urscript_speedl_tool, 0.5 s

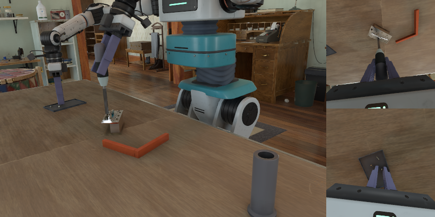R -450 302 1119, 0 100 0, -33 0 94, 18. L -198 128 812, -41 86 -30, 59 0 -81, 34. Base. Camera 323, -1 30 95, 100 5 0

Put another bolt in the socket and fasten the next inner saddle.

speedl(in_tool([-0.002, -0.008, -0.012, -0.01, 0.00, 1.30]), a=5) # right
rq_move(220) # right
speedl(in_tool([0.002, 0.000, 0.002, 0.00, 0.00, 0.00]), a=5) # left
rq_move(255) # left
set_base([0.000, 0.000, 0.000])
